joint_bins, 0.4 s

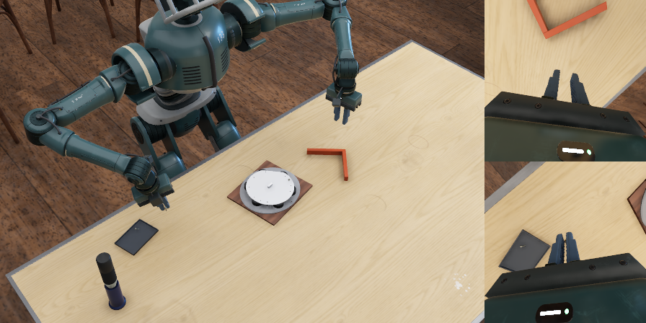R joints 60 89 -77 122 -82 69 -130, 317 -332 75, -4 30 -95, 38 89 26, 6. L joints 92 71 -102 111 -93 80 -38, 409 340 98, 0 0 -100, -98 -20 0, 22. Torso joints 342. Base. Camera 1393 -872 1432, -55 44 -71, 64 77 -2

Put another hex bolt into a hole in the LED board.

133 102 113 127 161 88 197 0 127 128 128 128 128 127 128 51 129 128 128 128
